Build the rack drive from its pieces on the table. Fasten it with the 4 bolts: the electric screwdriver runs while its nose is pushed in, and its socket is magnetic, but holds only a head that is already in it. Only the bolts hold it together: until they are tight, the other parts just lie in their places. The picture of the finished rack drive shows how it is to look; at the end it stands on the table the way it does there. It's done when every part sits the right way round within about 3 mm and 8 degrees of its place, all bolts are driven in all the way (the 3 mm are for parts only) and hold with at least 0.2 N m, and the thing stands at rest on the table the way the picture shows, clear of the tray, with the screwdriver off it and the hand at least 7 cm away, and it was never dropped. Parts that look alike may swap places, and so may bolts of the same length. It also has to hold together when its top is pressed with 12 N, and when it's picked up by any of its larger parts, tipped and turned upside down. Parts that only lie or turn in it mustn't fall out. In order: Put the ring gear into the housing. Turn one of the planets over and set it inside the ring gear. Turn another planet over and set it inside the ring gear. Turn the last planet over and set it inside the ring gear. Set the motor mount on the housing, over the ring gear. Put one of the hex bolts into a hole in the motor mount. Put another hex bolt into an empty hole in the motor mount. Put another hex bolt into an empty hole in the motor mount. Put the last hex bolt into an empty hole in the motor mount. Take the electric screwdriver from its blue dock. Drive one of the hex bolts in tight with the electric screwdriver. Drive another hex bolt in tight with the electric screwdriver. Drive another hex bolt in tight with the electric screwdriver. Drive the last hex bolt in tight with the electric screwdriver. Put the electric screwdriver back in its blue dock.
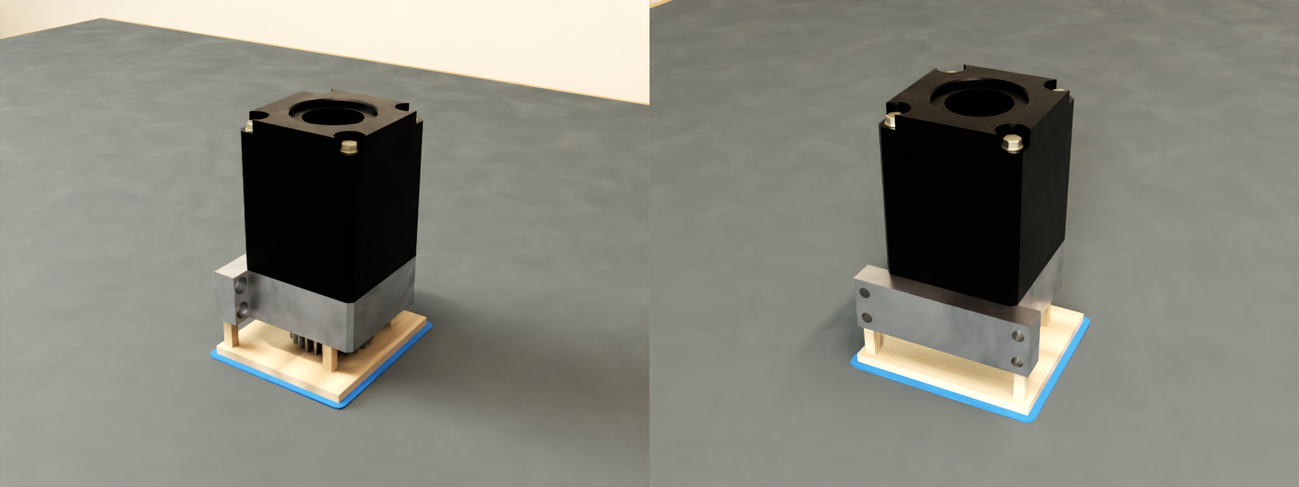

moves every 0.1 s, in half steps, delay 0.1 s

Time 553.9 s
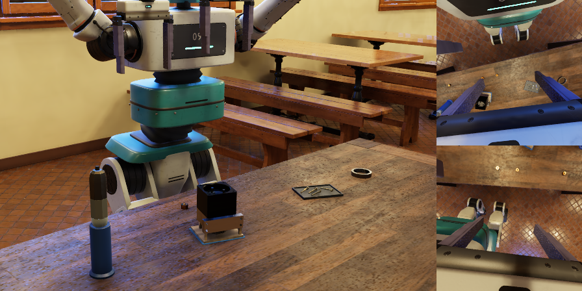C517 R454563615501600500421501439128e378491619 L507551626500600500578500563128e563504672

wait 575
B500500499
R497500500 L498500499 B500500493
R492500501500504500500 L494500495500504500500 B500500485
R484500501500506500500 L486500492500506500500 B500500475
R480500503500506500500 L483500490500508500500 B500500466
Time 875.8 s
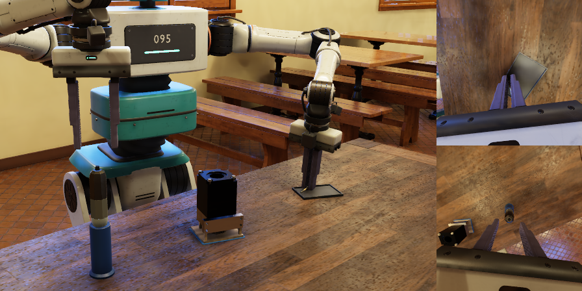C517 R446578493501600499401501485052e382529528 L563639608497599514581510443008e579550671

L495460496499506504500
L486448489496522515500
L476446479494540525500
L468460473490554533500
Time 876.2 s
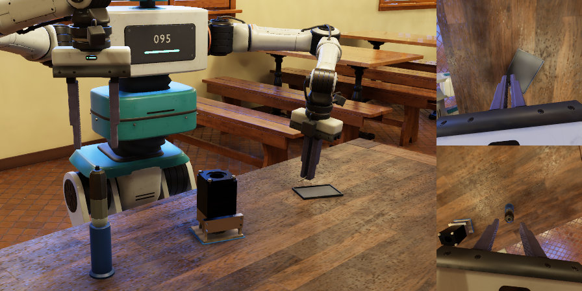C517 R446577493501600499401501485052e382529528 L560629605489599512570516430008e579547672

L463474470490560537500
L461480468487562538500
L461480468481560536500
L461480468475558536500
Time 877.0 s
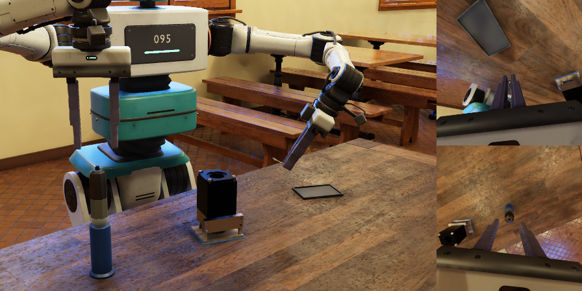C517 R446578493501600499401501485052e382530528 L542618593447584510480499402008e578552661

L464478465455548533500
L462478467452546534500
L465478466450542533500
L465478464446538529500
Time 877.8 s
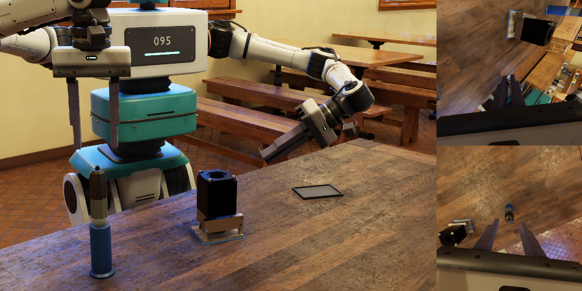C517 R446578493501600499401501485052e383530528 L526608579416554496451422461008e576565655

L468476463432520521500
L469476464430516517500
L468476463429512514500
L468476463427508510500
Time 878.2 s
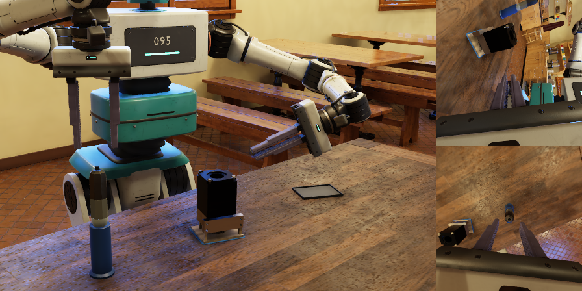C517 R446578493501600499401501485052e383530528 L519603571408536483461409513008e573573656

L469476464427504507500
L469476464426500505500e483532512
L470476463427496500500
L472476461428492496500
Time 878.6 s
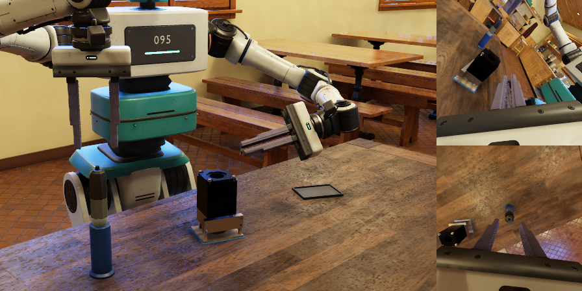C517 R446577493501600499401501485052e382529528 L513598563407520469465428560008e570580658

L472478464428490493500
L473476462428486489500
L475480464432482484500
L476488465437482480500
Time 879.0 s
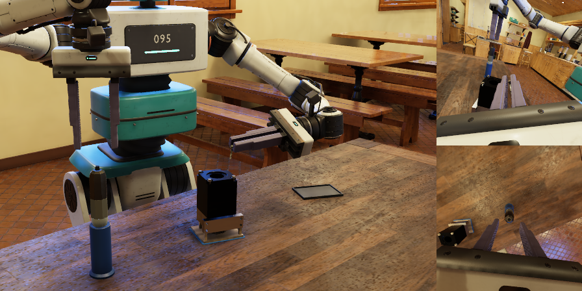C517 R446578493501600499401501485052e382529528 L507594555412506453453472584008e565589661

L479498472448484483500
L486512482466488489500
L494520491484494495500
hold
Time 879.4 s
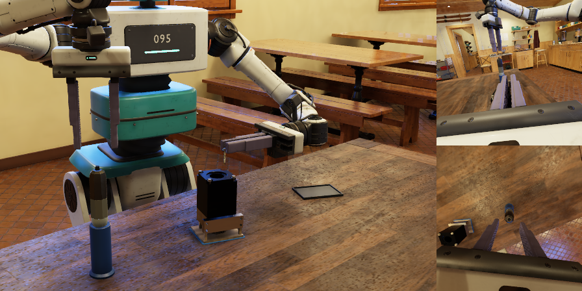C517 R446577493501600499401501485052e382529528 L503596550417499445445500583008e560596662

hold
L499500502500500500500
hold
hold
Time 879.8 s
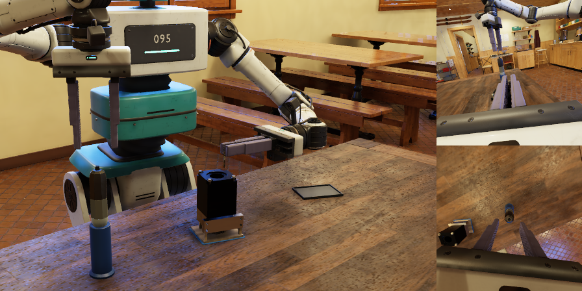C517 R446578493501600499401501485052e382529528 L503596550417499445445500583008e560597662

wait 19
L500504500
L500508500
L498510499
L498510499
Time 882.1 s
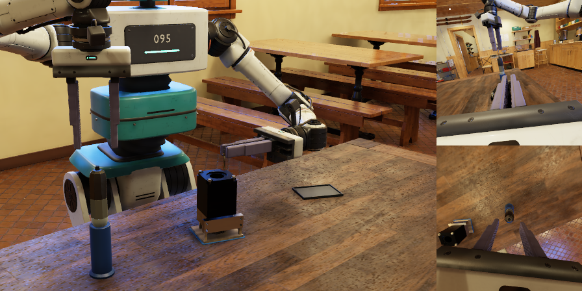C517 R446578493501600499401501485052e382529528 L503597550417499445445500583008e559597662

L500510500502500501500
L500506500
L500504500
L500504500
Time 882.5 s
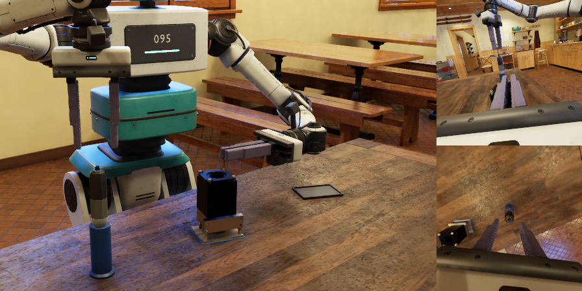C517 R446578493501600499401501485052e382529528 L503599550417498445445499583008e559598662

hold
L498502499
L500502497
L501502498
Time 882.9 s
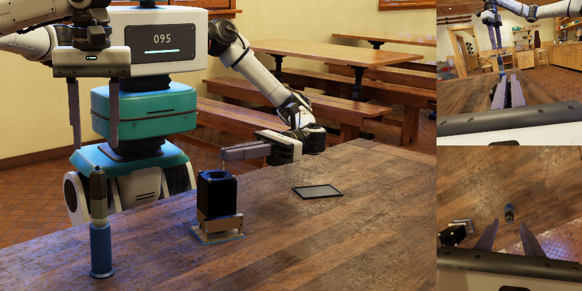C517 R446577493501600499401501485052e382529528 L503599550417498445445499583008e558598662

L503502500
L502502501
hold
L497500500
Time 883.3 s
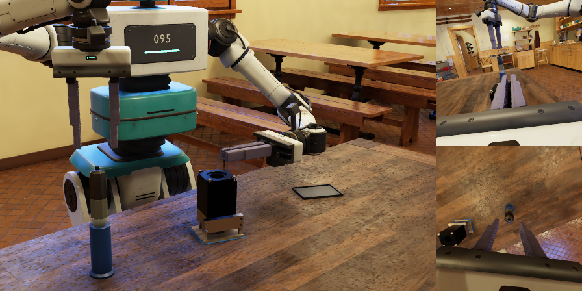C517 R446578493501600499401501485052e382529528 L503599550417499444444499583008e558598662

hold
L498500499
hold
L500502500
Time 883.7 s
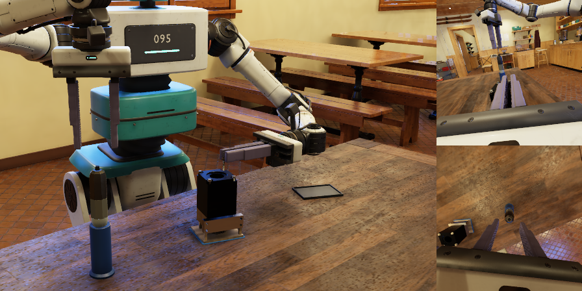C517 R446578493501600499401501485052e382529528 L503599550417499445445499583008e558598662

hold
L500502500
hold
hold
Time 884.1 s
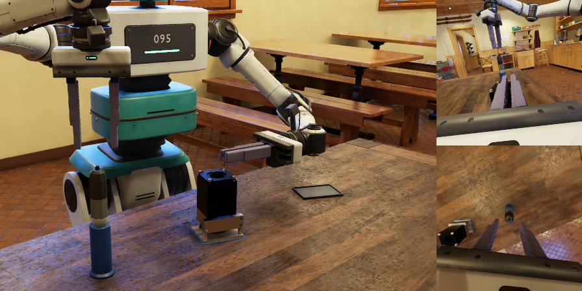C517 R446578493501600499401501485052e382529528 L503600550417499445445499583008e558598662

hold
hold
hold
hold
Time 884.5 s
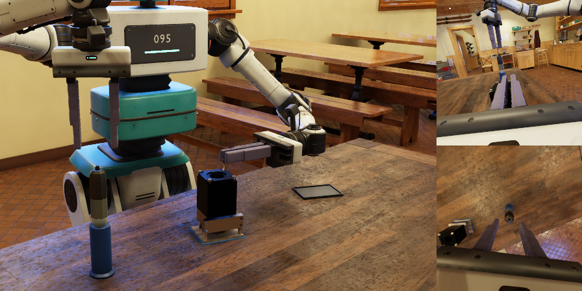C517 R446578493501600499401501485052e382529528 L503600550417499445445499583008e558598662

L500502500
L500508500
L500512500
L500512500
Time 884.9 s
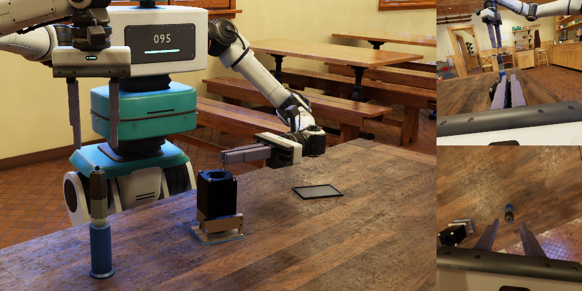C517 R446578493501600499401501485052e382529528 L503601550417499445445499583008e558599662

L500512500
L500512500
L500510500
hold
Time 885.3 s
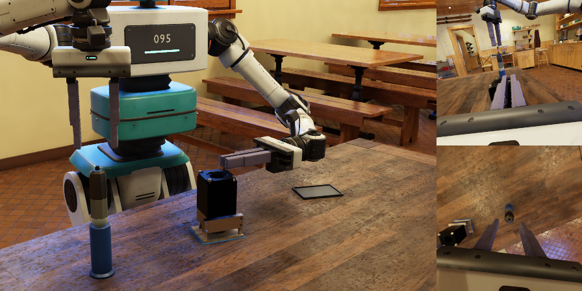C517 R446578493501600499401501485052e382529528 L503604550417498445445499583008e557599662

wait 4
L500500500500500500515
L500500500500500500510
hold
hold
hold
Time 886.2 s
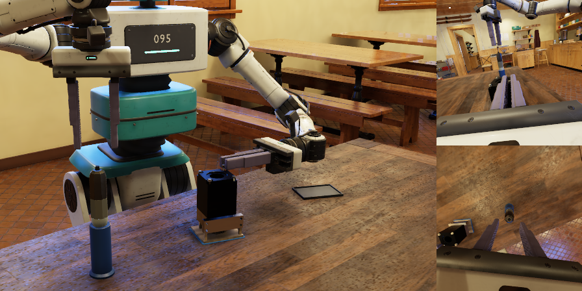C517 R446578493501600499401501485052e382529528 L503604550417499445445499583018e557599662

hold
hold
hold
hold
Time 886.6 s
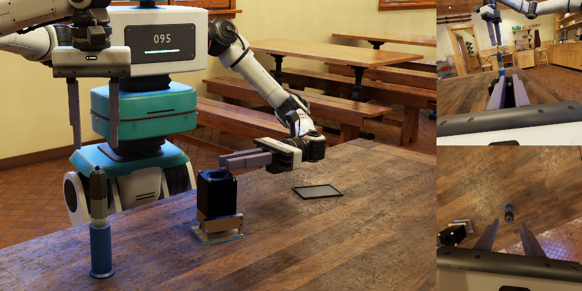C517 R446578493501600499401501485052e382529528 L503604550417499445445499583018e557599662

hold
hold
hold
hold
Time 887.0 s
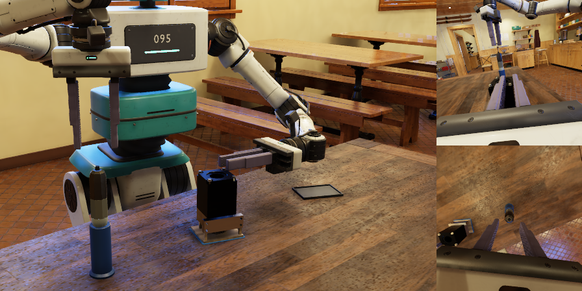C517 R446578493501600499401501485052e382529528 L503604550417499445445499583018e557599662

hold
hold
hold
hold
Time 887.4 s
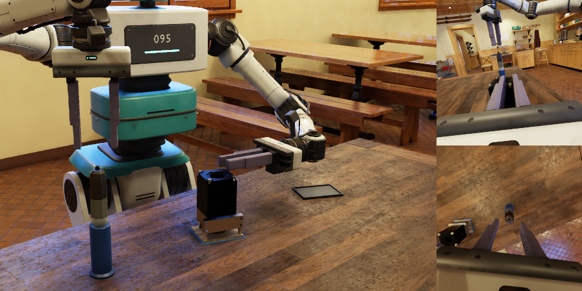C517 R446578493501600499401501485052e382529528 L503604550417499445445499583018e557599662

hold
hold
hold
hold
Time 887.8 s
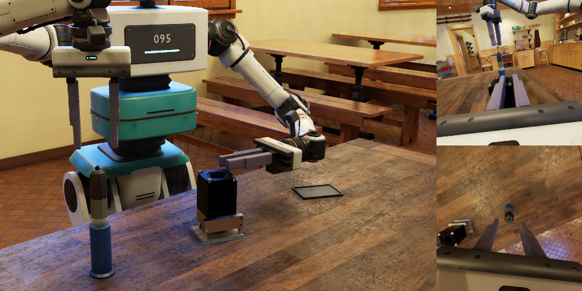C517 R446578493501600499401501485052e382529528 L503604550417499445445499583018e557599662

hold
hold
hold
hold
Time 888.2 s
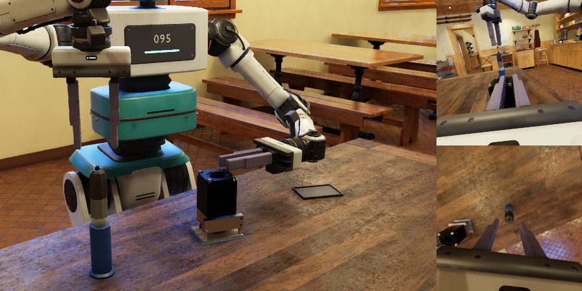C517 R446578493501600499401501485052e382529528 L503604550417499445445499583018e557599662

hold
hold
hold
hold
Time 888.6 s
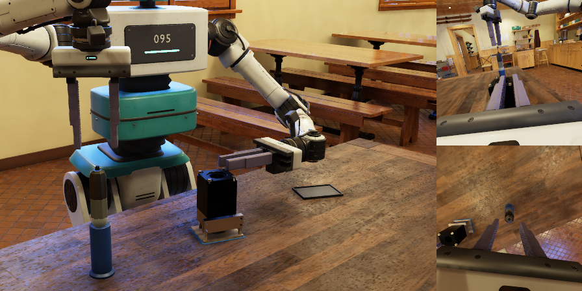C517 R446578493501600499401501485052e382529528 L503604550417499445445499583018e557599662

hold
hold
hold
hold
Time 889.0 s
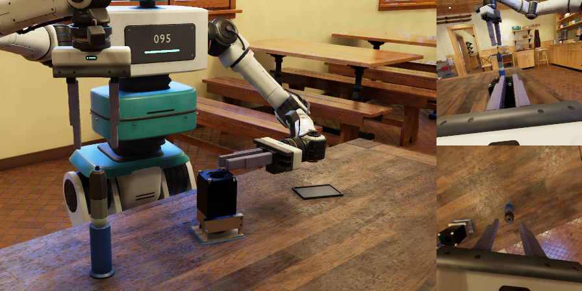C517 R446578493501600499401501485052e382529528 L503604550417499445445499583018e557599662

hold
hold
hold
hold
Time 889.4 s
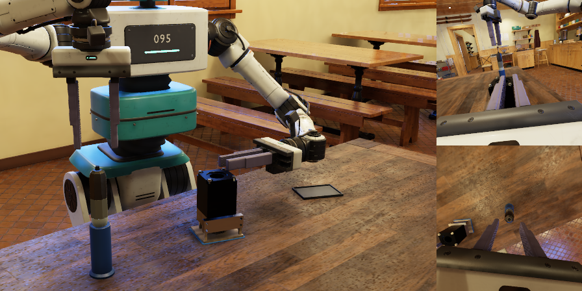C517 R446578493501600499401501485052e382529528 L503604550417499445445499583018e557599662

hold
hold
hold
hold
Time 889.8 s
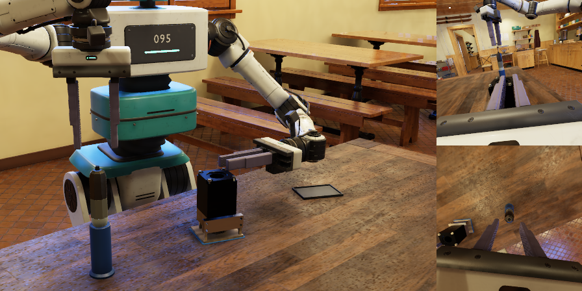C517 R446578493501600499401501485052e382529528 L503604550417499445445499583018e557599662

hold
hold
hold
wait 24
R500506500 L502496501
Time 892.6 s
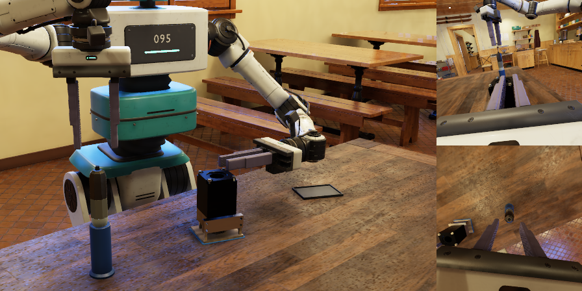C517 R446578493501600499401501485052e382529528 L503604550417499445445499583018e557599662

R500520500 L502482501501500498500
R500532500 L508472509507500490512
R500534500 L521476526519498474500
R499528502 L533486542530498457500
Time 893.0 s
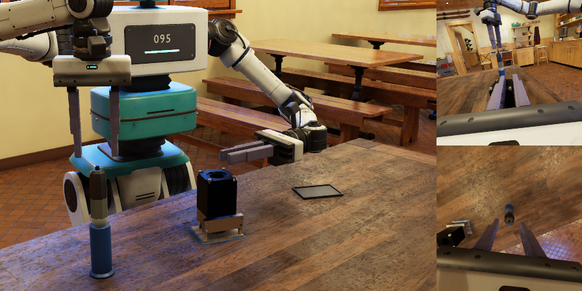C517 R446583493501600500401501485052e381532528 L505599552418510444444499583019e563592665

R499514502 L542498554537498450500
L549508557541498446500
L555514559542498444500
L557514561544498445500
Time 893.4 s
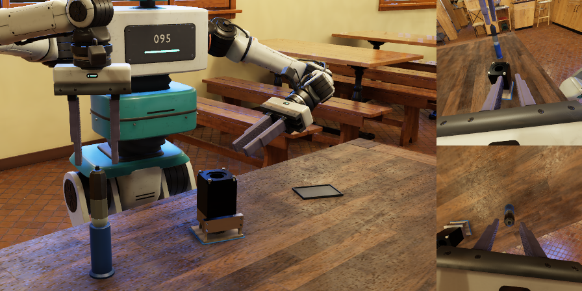C517 R446585493501600499401501485052e381532528 L516600565432556452442498581030e575570670

L557514563544498445500
L559512565542498444500
L558510566542498444500
L556506565544498445500
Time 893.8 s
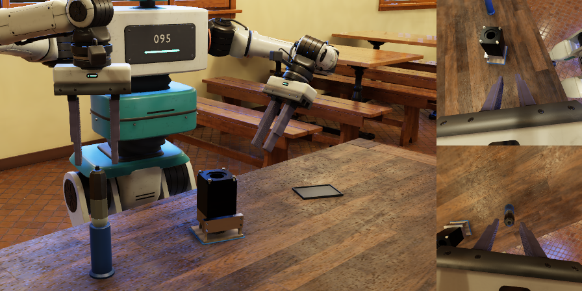C517 R446585493501600499401501485052e381532528 L530603579465590474439499579030e578558665

L554502558540498450500e501456446
L547500551535498456500
L533500540526500469500
L518500523516500482500
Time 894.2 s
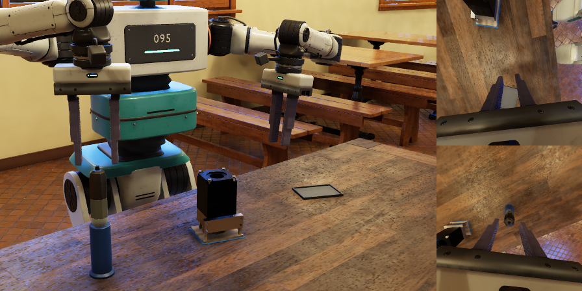C517 R446585493501600499401501485052e381532528 L541602590496600496437500577030e578551656

L507500510509500492500
hold
hold
L498500499500502500500
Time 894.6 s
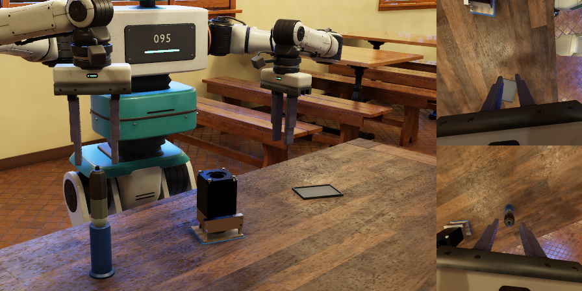C517 R446585493501600499401501485052e381532528 L542602591500600500437500577030e577550654

hold
hold
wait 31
R500506500
R501520498
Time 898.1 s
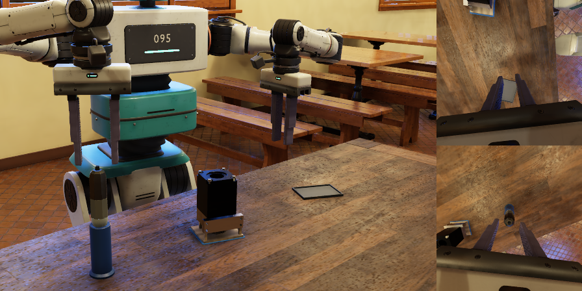C517 R446585493501600499401501485052e381532528 L542602591500600500437500578030e577550654

R501536498
R500552500
R500560500
R500564500
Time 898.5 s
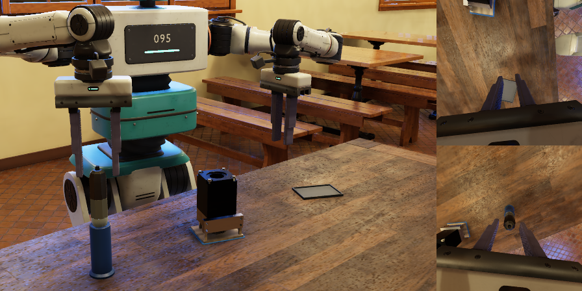C517 R446594493501600500401501485052e380537528 L542602591500600500437500578030e577550654

R500562500
R499556502
R497544500
R498530499
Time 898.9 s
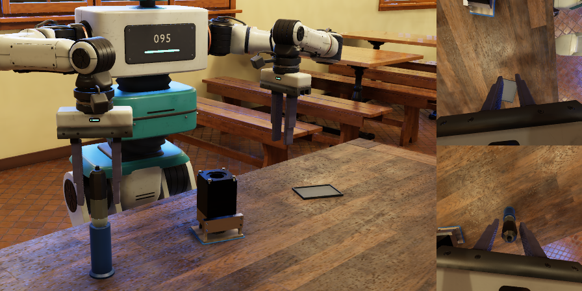C517 R446607493501600500401501485052e379541527 L542602591500600500437500578030e577550654

R500518500
hold
hold
R500500500500500500460
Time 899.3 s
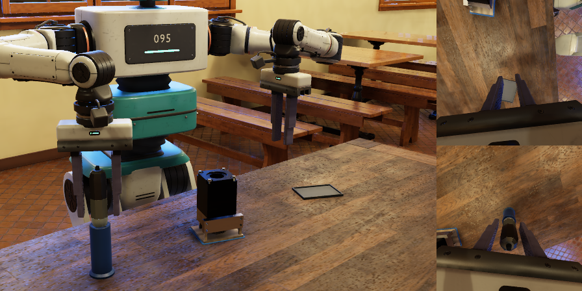C517 R446610493501600499401501485052e379542527 L542602591500600500437500578030e577550654

R500500500500500500460
R500500500500500500460
hold
R500500500500500500468
hold
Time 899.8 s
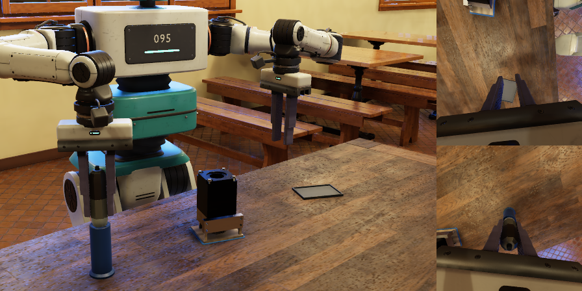C517 R446610493501600499401501485030e379542527 L542602591500600500437500578030e577550654

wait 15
R498492499
R498478499
R500456500
R502432501
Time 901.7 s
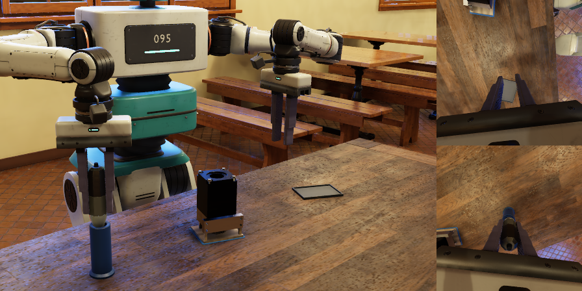C517 R446606493501600500401501485030e379541528 L542602591500600500437500578030e577550654

R502420501e506466502
R502416501
R506416505500502500500
R516416509500506500500
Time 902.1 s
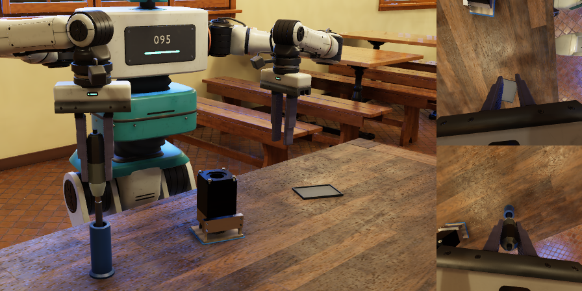C517 R446588493501600499401501486030e380534528 L542602591500600500437500578030e577551654

R532430521499516502500
R551452539499532502500
R567470553500540500500
R574480558501544498500
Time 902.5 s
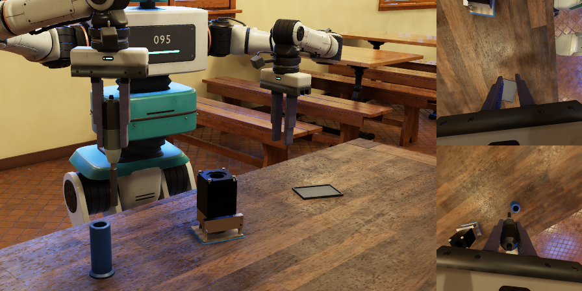C517 R457577501500600499400500506030e389528527 L542602591500600500437500578030e577550654

R577484558501544498500e556476499
R578486559500546500500
R578486559500546500500
R578488559500546497500
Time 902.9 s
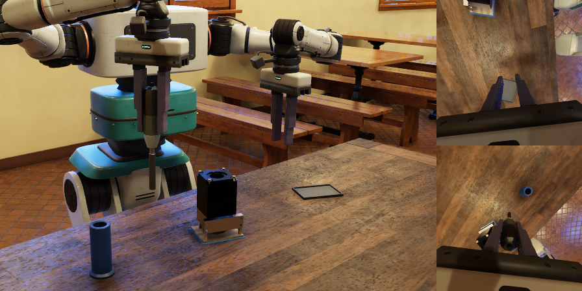C517 R474574513499600499408500539030e403524527 L542602591500600500437500578030e577550654

R575488559500546497500
R572488557501544498500
R570492553501542498500
R564498548500538500500e557484521
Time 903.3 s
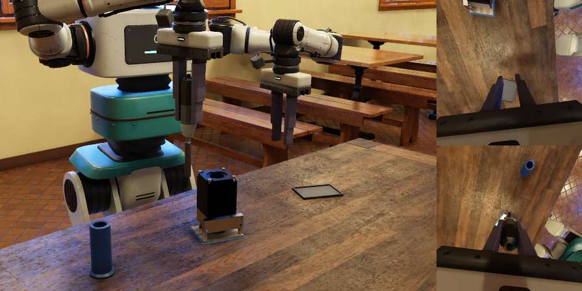C517 R490572525500600500426500567030e417520530 L542602591500600500437500578030e577550654

R547508538500530500500
R528516523498518499500
R513518510
hold
